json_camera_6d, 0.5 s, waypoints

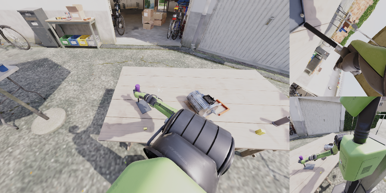R -63 -69 865, -17 -72 67, -98 18 -5, 0, tips 10 57 120, 19 43 118, 5 46 75, -9 35 63. Base. Head -48 50. Camera 762, 0 -64 -77
{"arm": {"position": [-0.063, -0.069, 0.865], "rotation": [0.085, 0.671, 0.736, -0.981, 0.184, -0.055], "gripper": 0.000, "thumb": [0.010, 0.057, 0.120], "index": [0.019, 0.043, 0.118], "middle": [0.005, 0.046, 0.075], "ring": [-0.009, 0.035, 0.063]}, "base": [0.000, 0.000, 0.000], "head": [-0.838, 0.871]}

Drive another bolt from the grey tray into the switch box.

{"arm": {"position": [-0.061, -0.070, 0.862], "rotation": [0.090, 0.670, 0.737, -0.980, 0.191, -0.054], "gripper": 0.000, "thumb": [0.022, 0.083, 0.105], "index": [0.021, 0.034, 0.113], "middle": [0.006, 0.045, 0.072], "ring": [-0.009, 0.037, 0.061]}, "base": [0.000, 0.000, 0.000], "head": [-0.836, 0.872]}
